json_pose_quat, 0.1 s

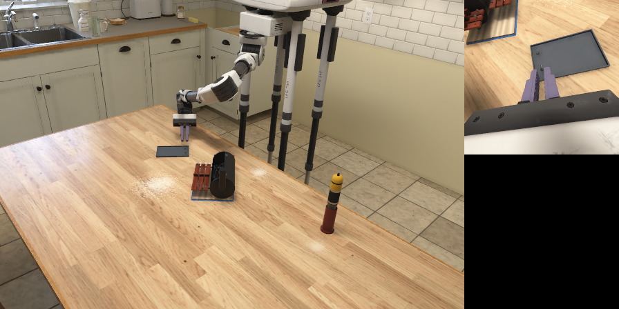R 629 -28 41, 48 62 -62, 79 -61 0, 11. Base. Camera 1571 1298 891, -60 -63 -50, -74 67 4
{"arm": {"position": [0.629, -0.028, 0.041], "rotation": [0.191, -0.808, -0.397, -0.391], "gripper": 0.011}, "base": [0.000, 0.000, 0.000]}

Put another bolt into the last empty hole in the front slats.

{"arm": {"position": [0.629, -0.028, 0.038], "rotation": [0.203, -0.796, -0.417, -0.389]}}
